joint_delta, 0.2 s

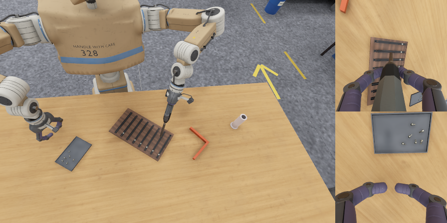R joints 116 42 -119 114 -71 11 -152, 370 -300 851, 0 0 -100, 65 -76 0, 12, tips 0 -15 130, 0 14 130. L joints 121 41 -114 110 -56 5 -58, 471 210 934, 34 -27 -90, 70 -57 43, 23, tips 0 19 145, 0 -20 146. Torso joints 422. Base. Camera 794 6 1637, -43 26 -86, 33 94 12

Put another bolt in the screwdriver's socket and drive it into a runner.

R500500500499500500499499t500500500i500501500 L501499500499499502500485t500477489i500534483 B500501510
